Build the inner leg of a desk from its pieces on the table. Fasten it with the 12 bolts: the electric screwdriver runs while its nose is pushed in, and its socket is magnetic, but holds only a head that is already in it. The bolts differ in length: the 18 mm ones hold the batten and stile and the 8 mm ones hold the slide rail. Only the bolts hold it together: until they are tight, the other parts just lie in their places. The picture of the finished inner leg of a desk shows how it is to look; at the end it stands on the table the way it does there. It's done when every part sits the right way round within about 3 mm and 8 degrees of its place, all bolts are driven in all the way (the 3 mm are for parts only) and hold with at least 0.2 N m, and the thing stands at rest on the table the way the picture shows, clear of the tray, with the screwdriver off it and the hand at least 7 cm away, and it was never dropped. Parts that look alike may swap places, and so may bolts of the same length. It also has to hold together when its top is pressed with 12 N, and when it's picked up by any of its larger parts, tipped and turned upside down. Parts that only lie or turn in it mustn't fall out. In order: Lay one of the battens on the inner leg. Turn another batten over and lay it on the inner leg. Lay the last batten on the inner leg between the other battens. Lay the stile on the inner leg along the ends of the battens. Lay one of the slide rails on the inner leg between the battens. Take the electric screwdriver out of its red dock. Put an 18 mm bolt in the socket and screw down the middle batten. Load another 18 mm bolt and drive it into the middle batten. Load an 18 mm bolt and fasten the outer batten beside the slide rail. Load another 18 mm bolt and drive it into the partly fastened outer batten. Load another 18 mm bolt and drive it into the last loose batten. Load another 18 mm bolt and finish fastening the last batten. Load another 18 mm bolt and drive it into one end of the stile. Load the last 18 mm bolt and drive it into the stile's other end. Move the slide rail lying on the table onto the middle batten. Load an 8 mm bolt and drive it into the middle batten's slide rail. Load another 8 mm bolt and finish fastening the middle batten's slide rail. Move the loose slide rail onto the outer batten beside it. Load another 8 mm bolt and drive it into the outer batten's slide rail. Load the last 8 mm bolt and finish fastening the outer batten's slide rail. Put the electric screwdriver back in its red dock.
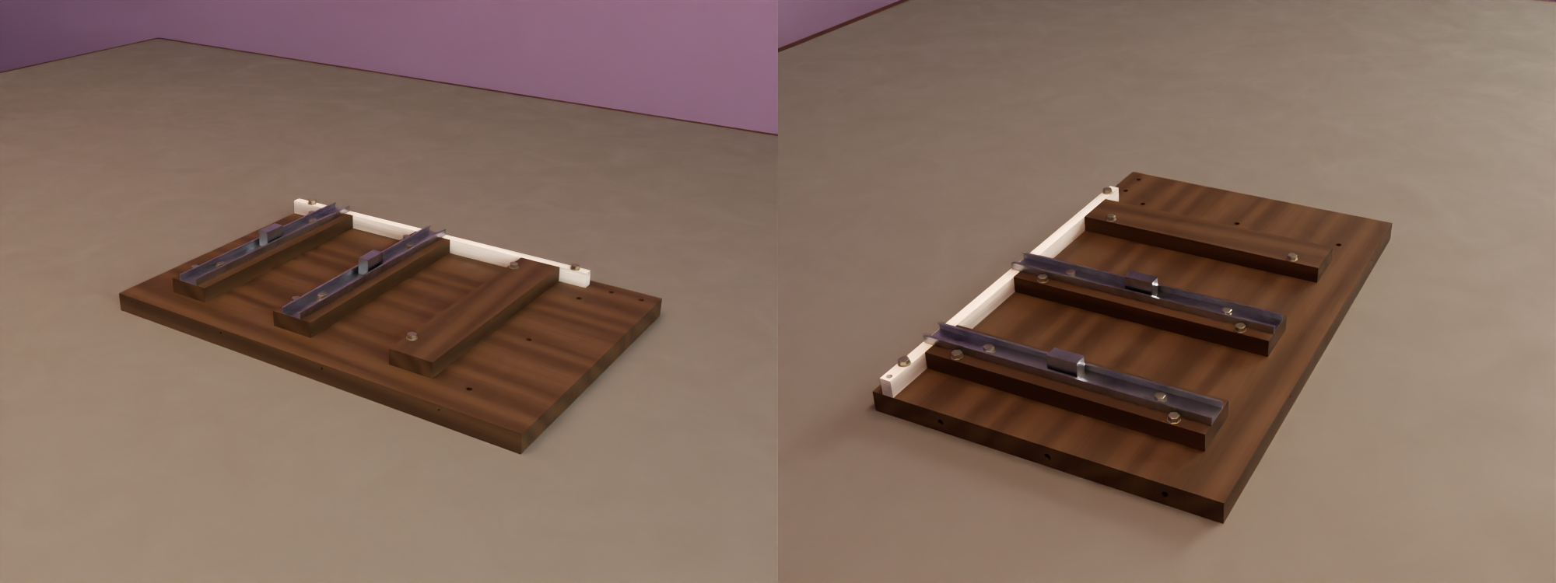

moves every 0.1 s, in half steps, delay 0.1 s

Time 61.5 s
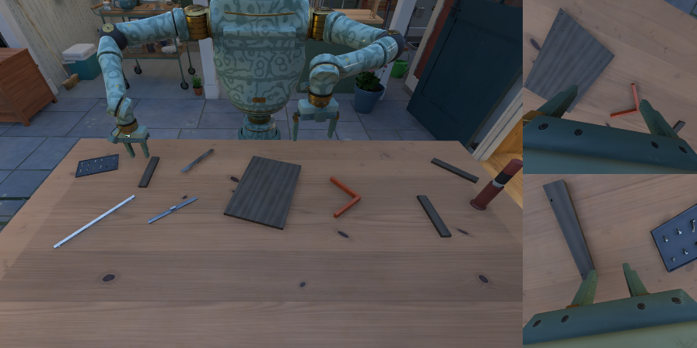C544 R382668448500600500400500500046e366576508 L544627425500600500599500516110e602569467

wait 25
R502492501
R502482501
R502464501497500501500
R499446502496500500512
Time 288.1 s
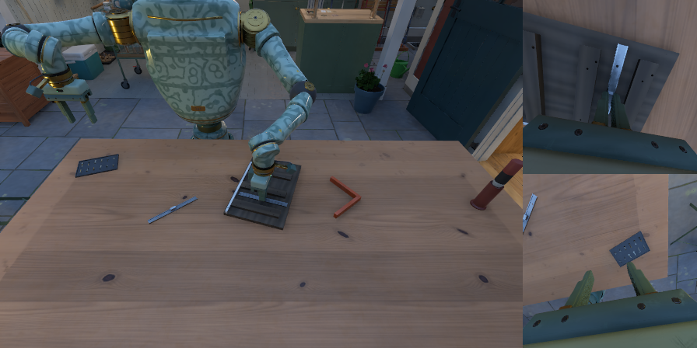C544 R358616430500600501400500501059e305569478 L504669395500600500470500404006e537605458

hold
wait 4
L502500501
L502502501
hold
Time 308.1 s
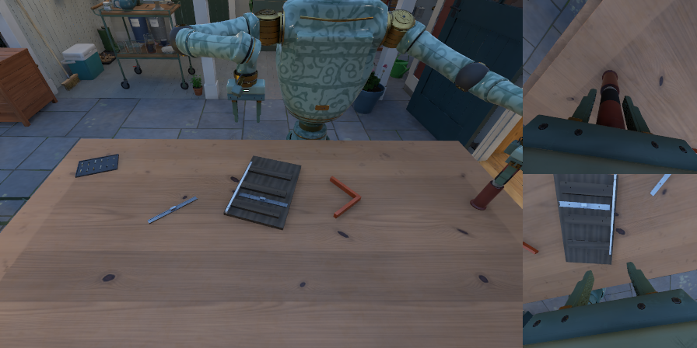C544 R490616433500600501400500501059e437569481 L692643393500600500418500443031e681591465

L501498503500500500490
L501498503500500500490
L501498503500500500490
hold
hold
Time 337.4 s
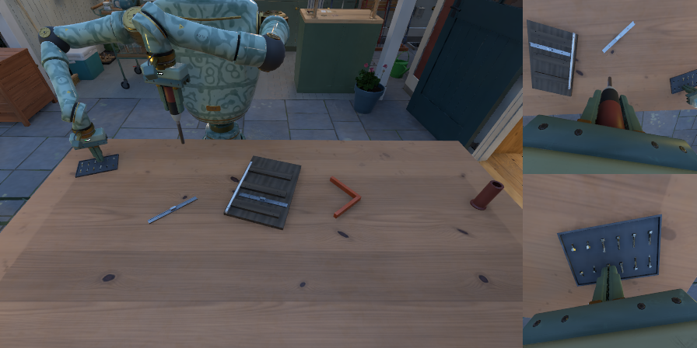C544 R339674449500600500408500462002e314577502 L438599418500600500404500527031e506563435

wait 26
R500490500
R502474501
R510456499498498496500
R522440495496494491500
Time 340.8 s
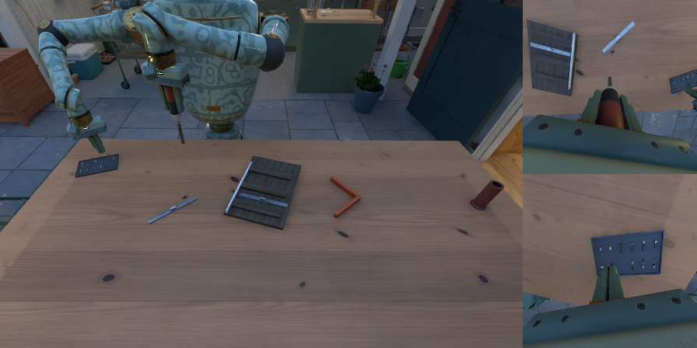C544 R352659445516598495413512451002e314573505 L438599418500600500404500527031e506563435

R608476470480474457500
R609476468477474458500
R607476467474474458500
R607476467472476457500
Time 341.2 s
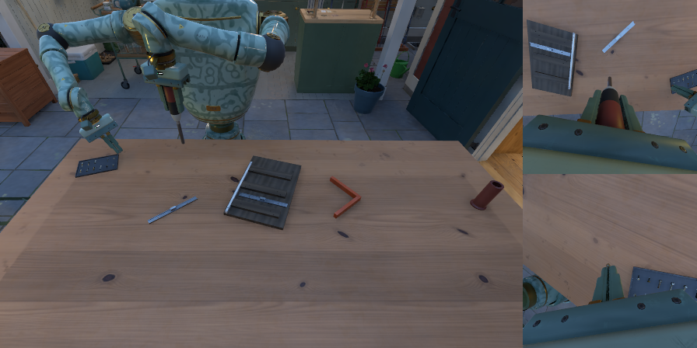C544 R375654438547587487431527433002e315577500 L438599418500600500404500527031e506563435

R607474467470478458500
R607470467467480458500e513530463
R603468470467482458500
R602470471466484460500
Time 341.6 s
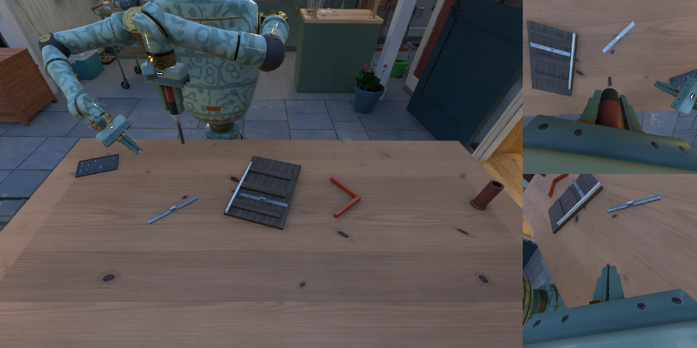C544 R397648430573565479452527417002e317583493 L438599418500600500404500527031e506563435

R603470474465486462500
R602470471463488461500
R599470472463490461500
R595470472462494463500
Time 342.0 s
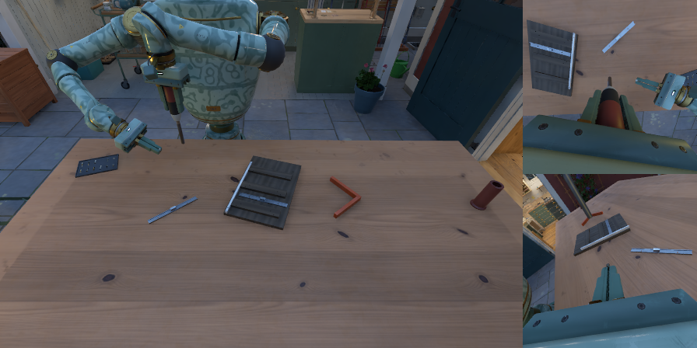C544 R419642424590536475468515406002e325599487 L438598418500600500404500527031e506563435

R580472477468496468500
R559482485477498476500
R534492490487500487500
R514496497
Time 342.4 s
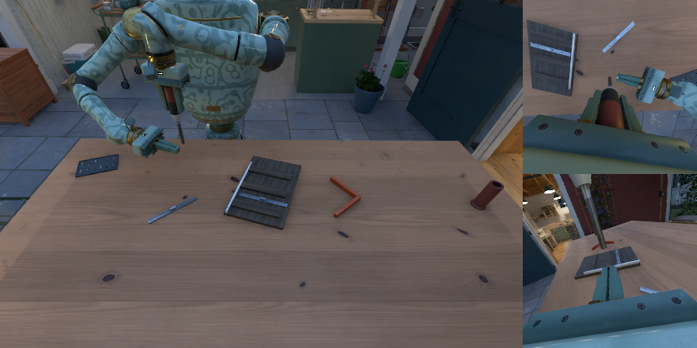C544 R434637419596511473473501404002e334614486 L438599418500600500404500527031e506563435

hold
hold
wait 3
R502500501
hold
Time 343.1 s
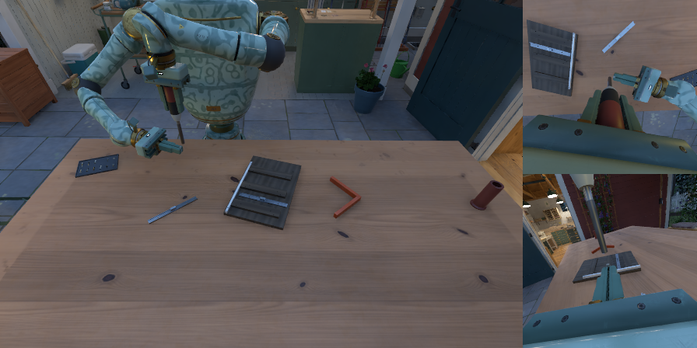C544 R435637419596510473473500404002e335614485 L438599418500600500404500527031e506563435

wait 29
L494500501
L489502503
L485506502
L485510502
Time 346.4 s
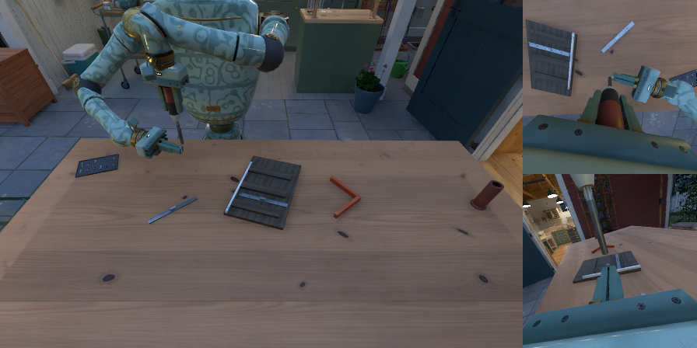C544 R435637419596510473473500404002e335614485 L437599418500600500404500527031e504564435

L489510503
L494508501
L499506502
R499498502 L499504502
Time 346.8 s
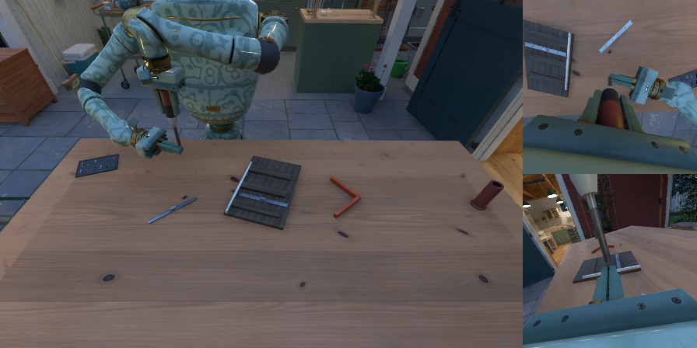C544 R435637419596510473473500404002e335614485 L435602418500600500404500527031e503566435

hold
L501500503
hold
hold
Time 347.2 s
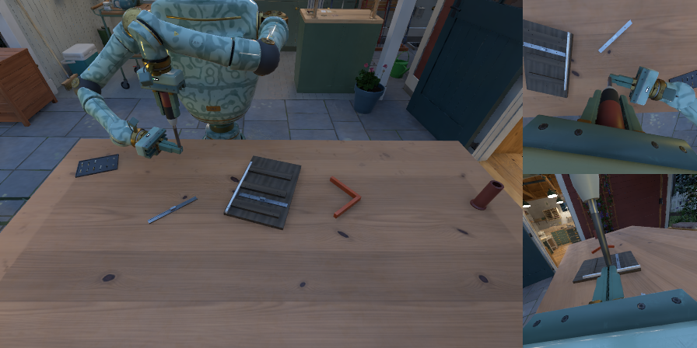C544 R435637419596510473473500404002e334614486 L435603418500600500404500527031e503566435

L500498500
hold
hold
hold
L501498503500510500500
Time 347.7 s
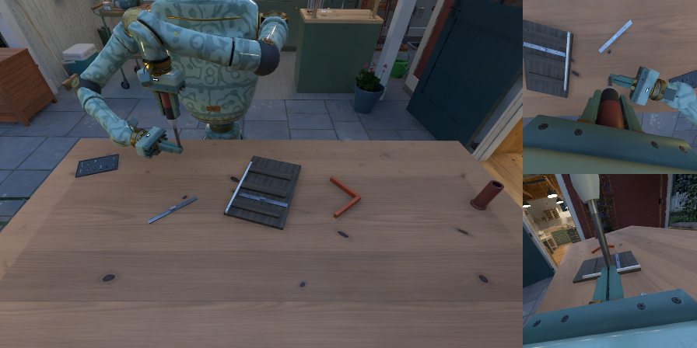C544 R435637419596511473473500404002e334614485 L435603418500600500404500527031e503566435

L499498506500528500500
L499500506502544501500
L498500503502550501500
L498498499500550500500
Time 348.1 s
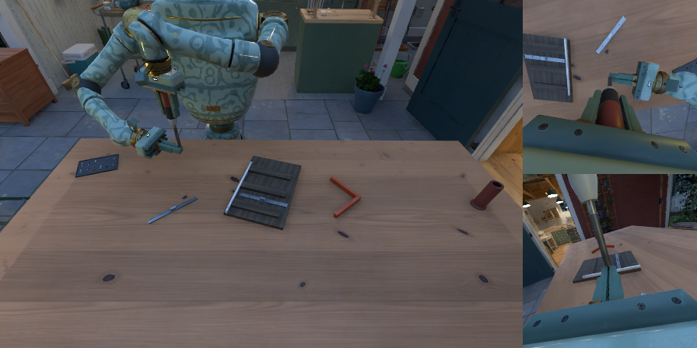C544 R435637419596511473473500404002e334614485 L434603419499600501413499549031e502569435

R502498501499500497500 L501498498500550500500e497508501
L503498499500550500500e503502499
L505498503500550500500e507496500
L504496505500532500500
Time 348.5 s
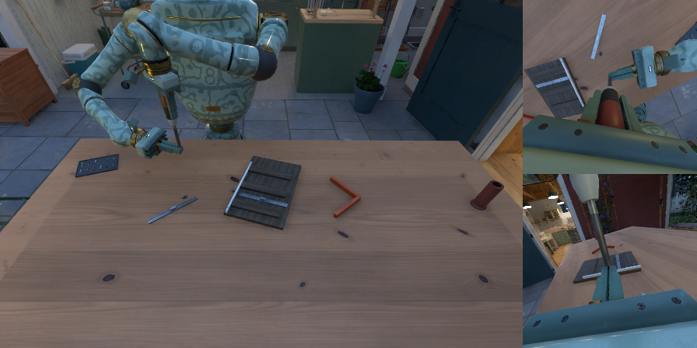C544 R435637419596510473473500404002e335615486 L434603418500600501437499578031e502570435

L501498506500488500500
L498500503500450500500
L496498500500432500500
L498498499500428500500
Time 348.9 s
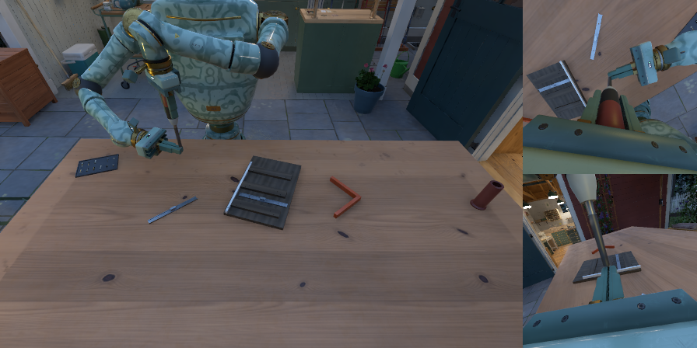C544 R435637419596510473473501404002e335615486 L434603419500600501426499568031e503566435

L503498499500426500500
L504498500500426500500e509480501
L504498500498426499500
L503498502498426499500
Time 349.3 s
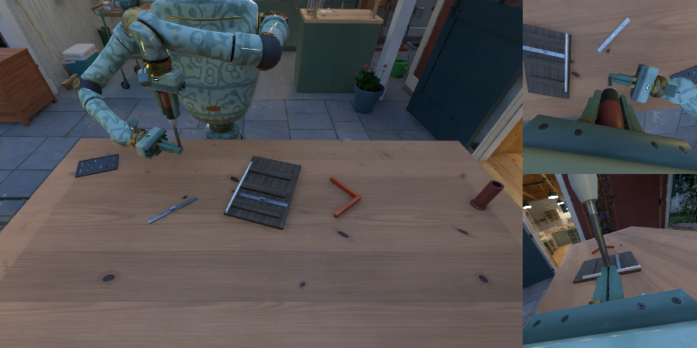C544 R435637419596510473473500404002e335615486 L435603419499600501402499518031e504561435

L501498503500426500500
L498498503500442500500
L498500503500478500500
R500498500499500502500 L499500502501510503500
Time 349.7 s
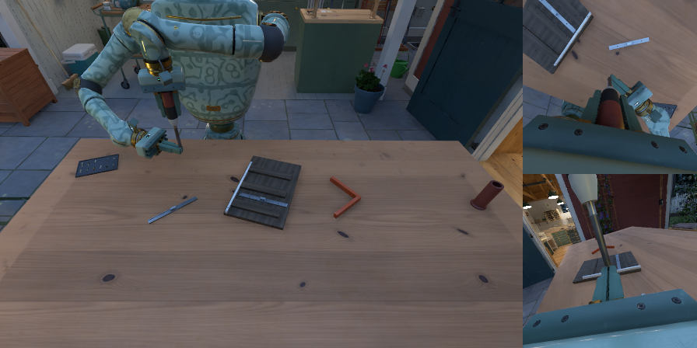C544 R435637419596510473473500404002e335615486 L435603419500600500404500472031e505556436

L499498502501528503500
R502498501 L499496502502530501500
hold
hold
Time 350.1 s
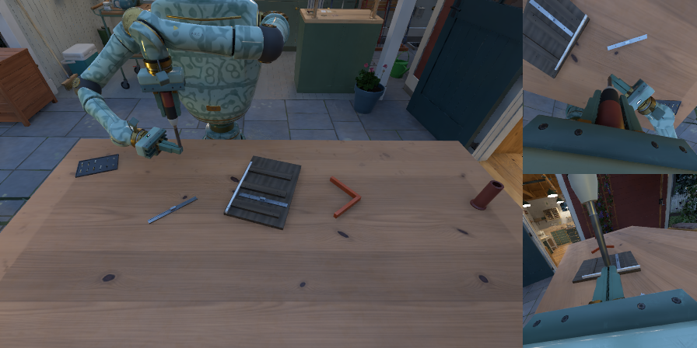C544 R435637419596510473473500404002e335614486 L435603419500600500401500489031e504558436

hold
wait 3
L502496501
L502494501
hold
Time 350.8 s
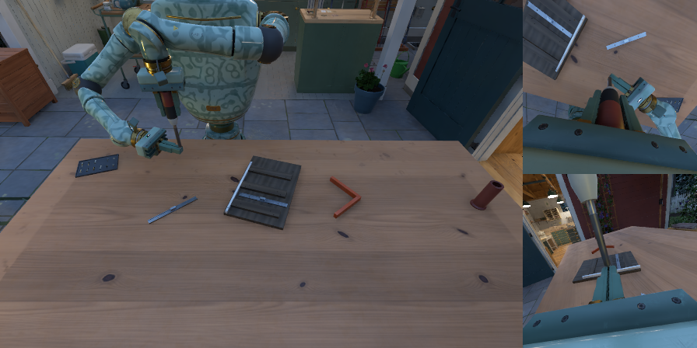C544 R435637419596510473473500404002e335614486 L435602419499600501401499489031e505558436

hold
hold
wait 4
L501498498500492500500
L500502496500480500500
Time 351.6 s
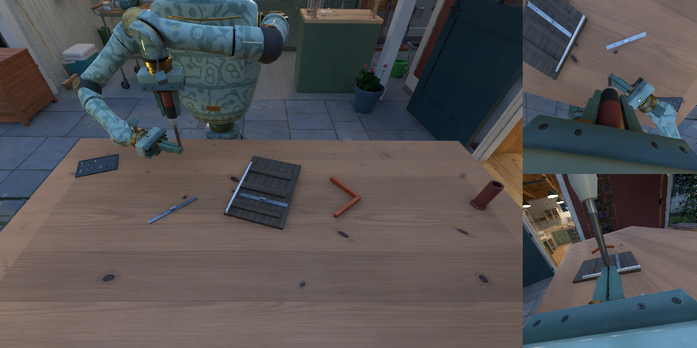C544 R435637419596510473473500404002e335614486 L435602418499600500401499487031e505558436

L503502499500474500500
L504498505498474499500
L501496506498476499500
L499498506500476500500
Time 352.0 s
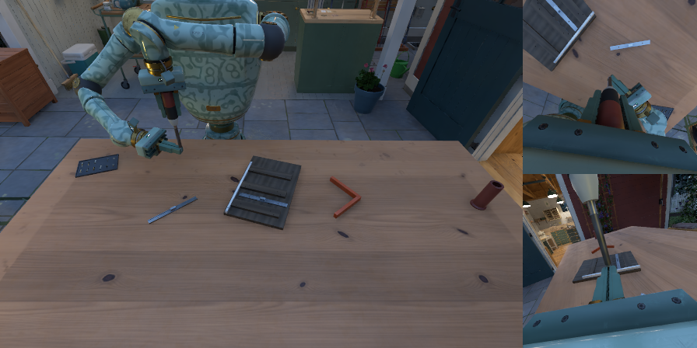C544 R435637419596510473473500404002e335614486 L435603418500600500405500468031e505556436

L496498502500474500500
L496498500500478500500
L497498498502510501500
L500498500501546503500
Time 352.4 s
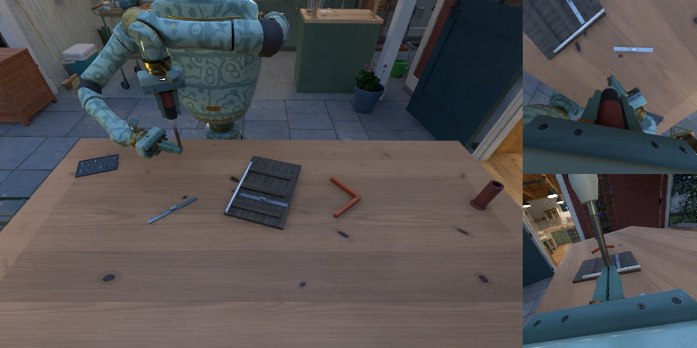C544 R435637419596510473473500404002e335614486 L435603418500600500408501460031e504555436

L503500499501564503500
L503500502499572502500
L499498502499574502500
L496498502499574502500e492536498
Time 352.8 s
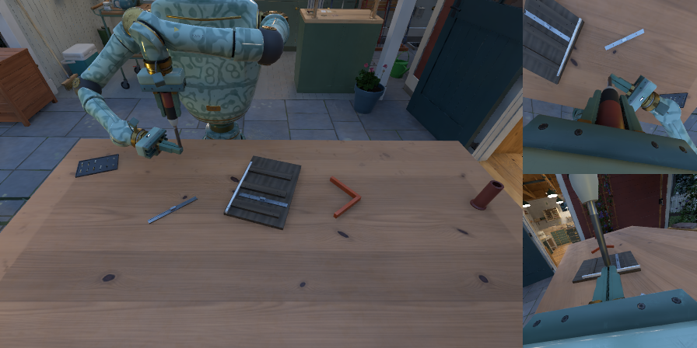C544 R435637419596510473473500404002e335614486 L435603418500600500401500511031e504561435

L496498502500574500500
L497498501499572502500
L498498499501572503500
L500500500502570501500
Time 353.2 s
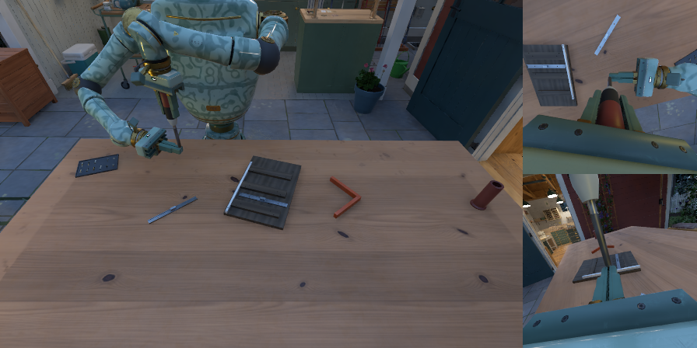C544 R435637419596510473473500404002e335614486 L434603418499600501421499562031e502567435

hold
L501500503500502500500
L502498504500478500500
L502496504500468500500
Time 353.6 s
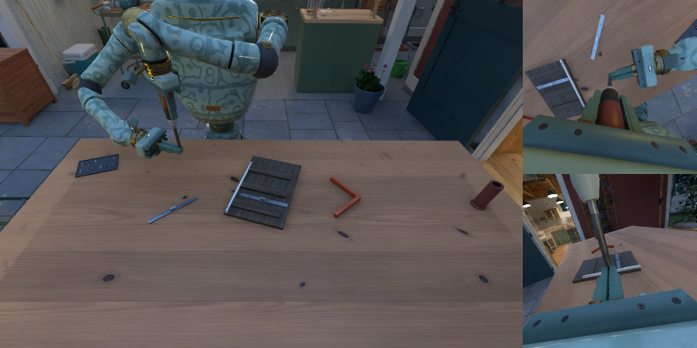C544 R435637419596510473473500404002e335614486 L434603418499600501428499569031e502568435

L502496501500478500500
L500498500500492500500
hold
hold
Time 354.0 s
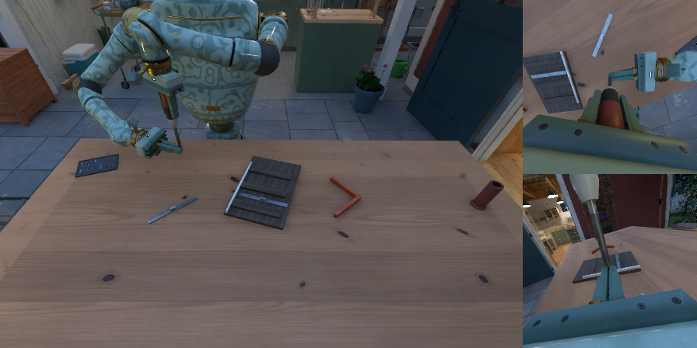C544 R435637419596510473473500404002e335614486 L434603418499600501421499562031e503567435

hold
hold
L501496503
L499494502
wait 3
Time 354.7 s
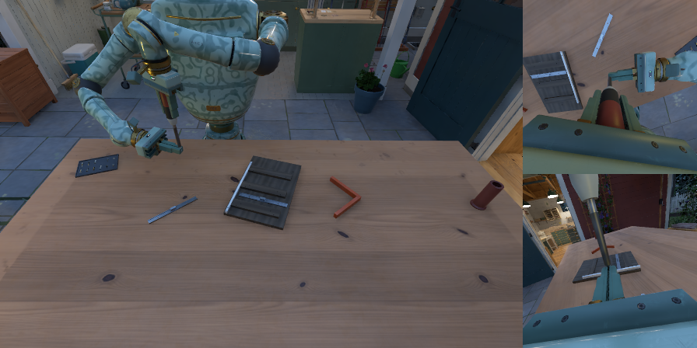C544 R435637419596510473473500404002e335614486 L434602418499600501421499562031e502566435

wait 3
L503498502498504499500
L506500501498514499500
L503502502500522500500
L499500506500526500500
L494498506500526500500
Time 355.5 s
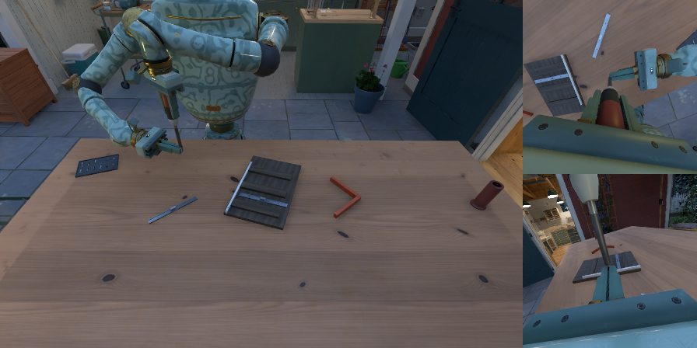C544 R435637419596510473473500404002e335614486 L435603419500600501429499570031e503568435

L493498503500526500500
L497498498500526500500
L501498494500524500500
L505498496500504500500
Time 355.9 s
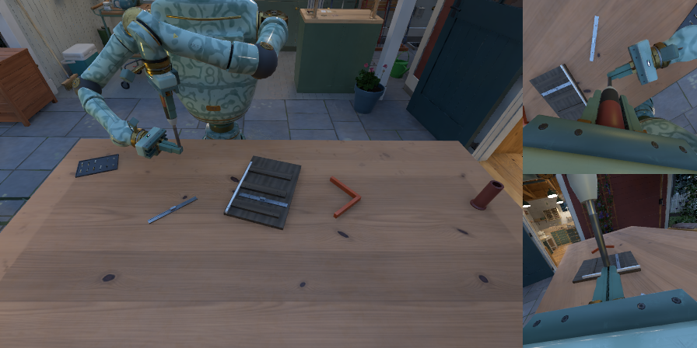C544 R435637419596510473473500404002e335614486 L434603419500600501444499583031e501570435

L505498503500470500500e513482498
L503498507500442500500
L501498506500430500500
L498498503500426500500
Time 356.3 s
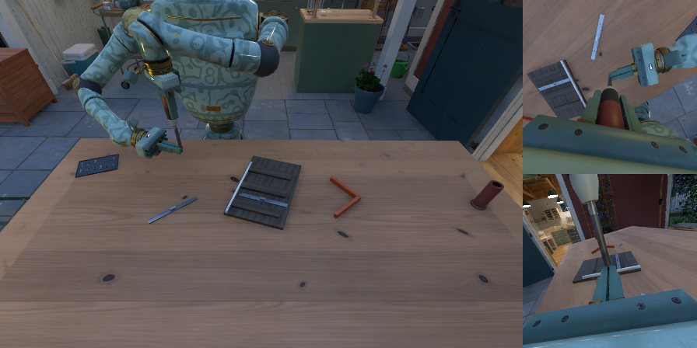C544 R435637419596510473473500404002e335614486 L435603419500600501424499565031e503565435

L497498501500426500500
L500498500502428501500e504482500
L503498499501428503500
L506498499499426502500
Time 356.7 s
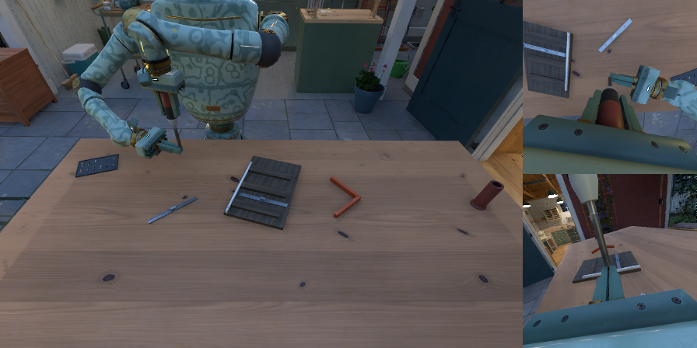C544 R435637419596510473473500404002e335615486 L435603418500600500401500516031e504560435

L504496500500426500500
L502498504500448500500
L501500503498484499500
L499498502498514499500
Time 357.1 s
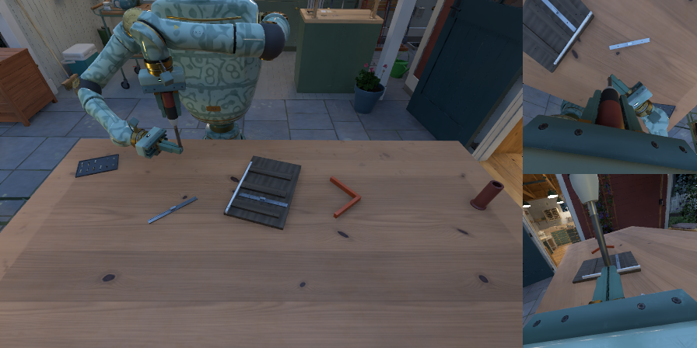C544 R435637419596510473473500404002e335615486 L435603419499600500404499472031e506556436

L499496502500530500500
L499496502500528500500
L499496502500514500500
hold
